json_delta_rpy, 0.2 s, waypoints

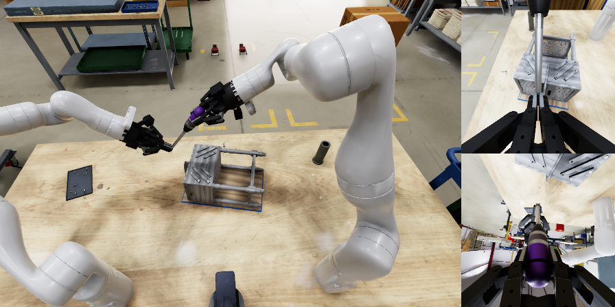R 468 56 341, -5 85 -53, -99 -12 -9, 33. L 469 187 203, 0 -79 -62, -100 0 0, 1. Camera -84 -5 821, 63 -4 -77, -7 -100 0

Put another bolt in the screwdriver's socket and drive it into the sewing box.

{"right": {"position": {"x": -0.9, "y": 1.2, "z": -0.8}, "rotation": {"roll": 0.0, "pitch": 0.2, "yaw": 0.2}, "grip": 0.26}, "left": {"position": {"x": -0.1, "y": -1.0, "z": 1.0}, "grip": 0.19}}
